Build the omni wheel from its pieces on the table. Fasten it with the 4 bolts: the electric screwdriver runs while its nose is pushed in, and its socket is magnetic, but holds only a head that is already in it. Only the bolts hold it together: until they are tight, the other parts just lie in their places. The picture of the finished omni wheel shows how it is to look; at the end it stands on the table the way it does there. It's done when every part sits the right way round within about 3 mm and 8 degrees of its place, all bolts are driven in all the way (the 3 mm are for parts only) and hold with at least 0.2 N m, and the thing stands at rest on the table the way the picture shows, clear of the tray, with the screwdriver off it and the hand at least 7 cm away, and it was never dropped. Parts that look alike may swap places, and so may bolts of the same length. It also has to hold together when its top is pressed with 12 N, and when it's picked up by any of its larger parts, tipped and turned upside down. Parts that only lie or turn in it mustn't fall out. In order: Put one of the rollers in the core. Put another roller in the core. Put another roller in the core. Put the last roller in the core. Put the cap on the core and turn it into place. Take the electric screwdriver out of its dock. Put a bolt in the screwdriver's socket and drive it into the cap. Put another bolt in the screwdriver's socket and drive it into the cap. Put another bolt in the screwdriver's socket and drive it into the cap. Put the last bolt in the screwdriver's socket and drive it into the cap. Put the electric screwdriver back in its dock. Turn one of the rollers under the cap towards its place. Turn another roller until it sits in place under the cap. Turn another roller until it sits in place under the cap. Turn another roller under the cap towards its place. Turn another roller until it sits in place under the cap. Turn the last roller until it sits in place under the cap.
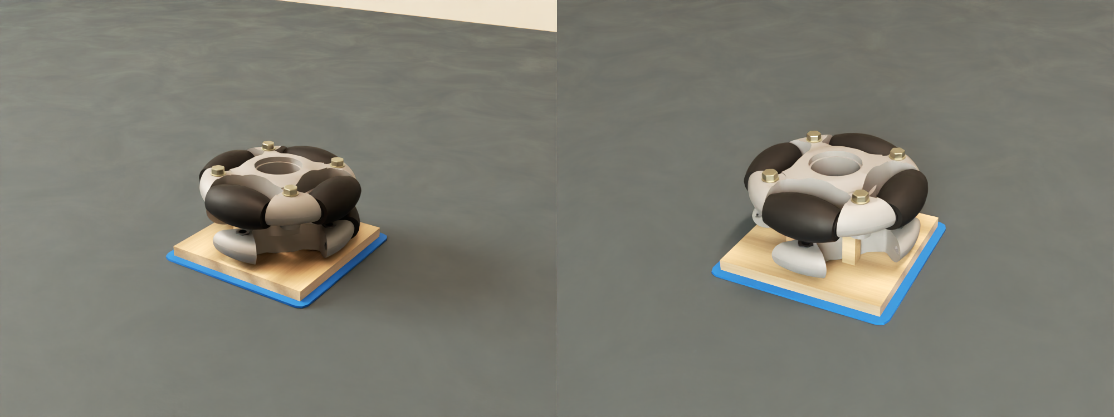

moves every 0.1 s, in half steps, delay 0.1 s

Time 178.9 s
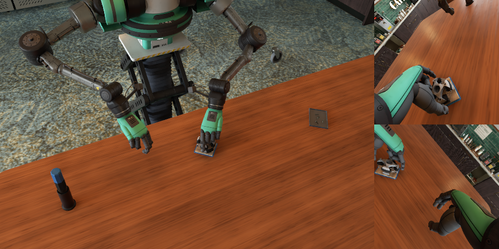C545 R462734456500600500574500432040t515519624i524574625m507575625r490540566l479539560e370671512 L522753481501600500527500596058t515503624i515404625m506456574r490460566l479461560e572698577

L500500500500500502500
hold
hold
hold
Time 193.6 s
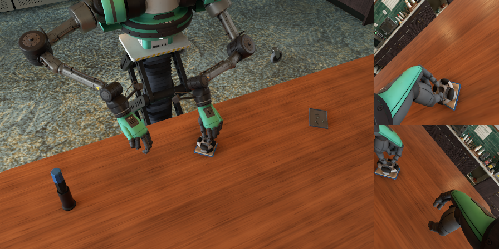C545 R462734456500600500574500432040t515519624i524574625m507575625r490540566l479539560e370671512 L522750481502600501451500587005t515469624i516441625m506457574r490460566l479461559e560706572

Lm500500497r500500497
Lm500500497r500500497l501499497
Li500501500m500500497r500500497
L500502500m500500497r500500497l500500498
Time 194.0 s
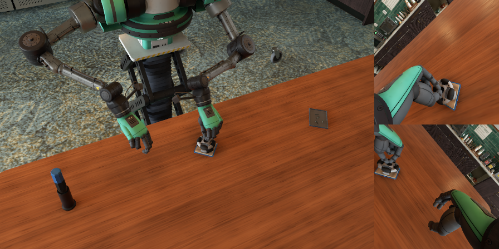C545 R462734456500600500574500432040t515519624i524574625m507575625r490540566l479539560e370671512 L522750481502600501451500587000t516462622i517450622m506456570r490460562l479460556e560706572

L500504500t499504502i498490503m500501504r500500504l500501504
L498506500m500501504r500500505
L498508500m500501504r500499504
L500508502t500502501m500499502r500500502l500500502
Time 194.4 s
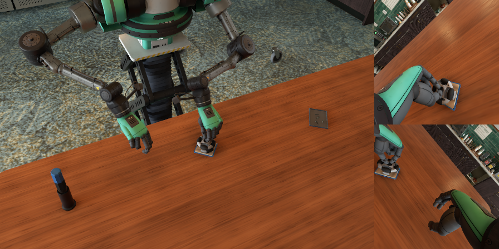C545 R462734456500600500574500432040t515519624i524574625m507575625r490540566l479539560e370671512 L522751481502600501451500587000t515465624i516443625m507457572r490460565l479461558e560706572

L502508502t500502501i499497501r500500501
L504508501i499496501
L504506497
L502506498t500501500
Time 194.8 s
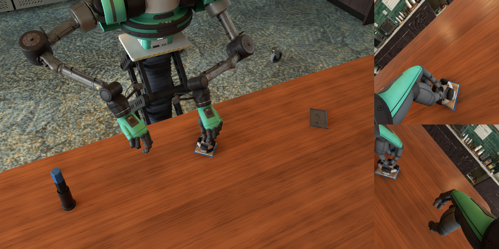C545 R462734456500600500574500432040t515519624i524574625m507575625r490540566l479539560e370671512 L522751481502600501452500588002t515467624i516442625m507456574r490460566l479461560e560706572

L498506500
Li499496501
L498506502
Li499496501
